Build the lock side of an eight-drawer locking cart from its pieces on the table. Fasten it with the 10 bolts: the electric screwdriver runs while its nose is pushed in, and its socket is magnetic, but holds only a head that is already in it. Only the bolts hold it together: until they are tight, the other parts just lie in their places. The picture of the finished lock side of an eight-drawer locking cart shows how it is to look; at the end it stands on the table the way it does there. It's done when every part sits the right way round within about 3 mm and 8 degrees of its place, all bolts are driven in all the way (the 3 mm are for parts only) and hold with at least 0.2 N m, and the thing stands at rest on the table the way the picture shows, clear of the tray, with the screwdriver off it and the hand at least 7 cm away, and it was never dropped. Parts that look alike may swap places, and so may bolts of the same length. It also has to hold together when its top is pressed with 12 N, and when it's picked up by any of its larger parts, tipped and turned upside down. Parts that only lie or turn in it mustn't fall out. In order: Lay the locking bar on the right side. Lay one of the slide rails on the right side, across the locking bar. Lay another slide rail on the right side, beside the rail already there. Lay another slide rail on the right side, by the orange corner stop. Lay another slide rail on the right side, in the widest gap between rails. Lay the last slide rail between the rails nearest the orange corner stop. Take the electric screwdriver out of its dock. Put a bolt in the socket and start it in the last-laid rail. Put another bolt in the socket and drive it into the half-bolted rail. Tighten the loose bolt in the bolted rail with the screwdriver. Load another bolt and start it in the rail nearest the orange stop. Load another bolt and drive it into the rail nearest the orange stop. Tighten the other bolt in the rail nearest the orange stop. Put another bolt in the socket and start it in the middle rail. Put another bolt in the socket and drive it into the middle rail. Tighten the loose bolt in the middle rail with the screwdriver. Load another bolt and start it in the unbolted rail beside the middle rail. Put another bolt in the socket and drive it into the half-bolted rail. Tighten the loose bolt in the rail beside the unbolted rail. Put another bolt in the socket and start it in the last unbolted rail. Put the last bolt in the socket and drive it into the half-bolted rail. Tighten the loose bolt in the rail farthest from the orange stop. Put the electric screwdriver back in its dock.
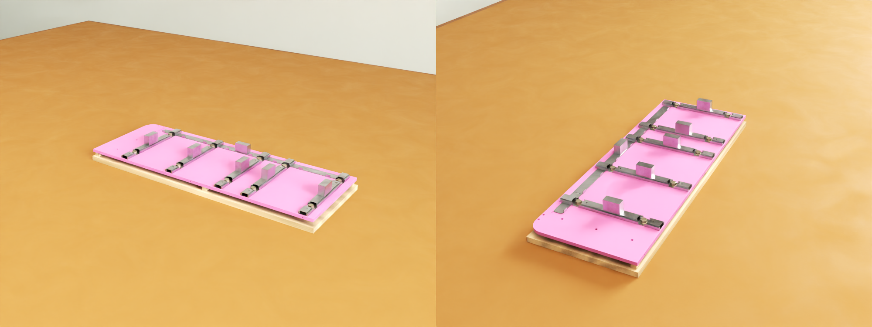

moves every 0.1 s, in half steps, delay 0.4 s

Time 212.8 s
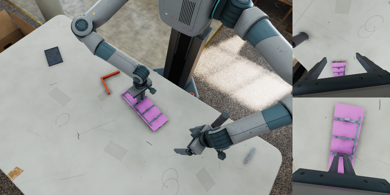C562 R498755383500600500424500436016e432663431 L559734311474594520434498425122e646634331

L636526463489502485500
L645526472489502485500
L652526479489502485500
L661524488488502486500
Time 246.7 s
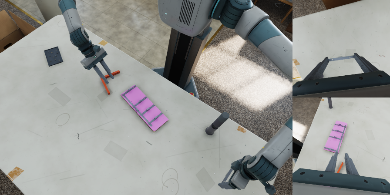C562 R452721399548579463435504424029e402657510 L594733276496600503432499426107e651637334

R454470520 L382466575512496514500e457492481
R475482512492498493500 L382466575511496515500
L383468577511496515500
L381470578511496515500
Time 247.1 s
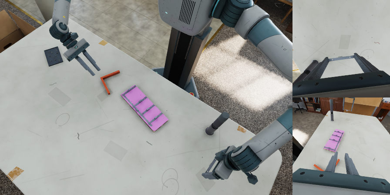C562 R436713405561563453438501422029e404658522 L575728288489599508434499425107e646635332

L383472574512496514500e441496478
Re496510498 L388474569511496512500
L406476557510498510500e444494484
Re497510499 L426480545508498509500
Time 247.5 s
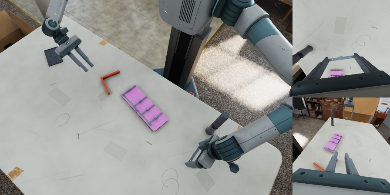C562 R431710407564558450439499421029e405657523 L556723300481597514436499423107e640634329

L452482530e470492492
Re499510498 L479492519
L492494509e489494497
hold
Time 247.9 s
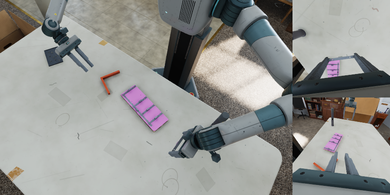C562 R431710407564558450439500421029e404657523 L538720310475595519438500422107e632634326

hold
hold
hold
hold
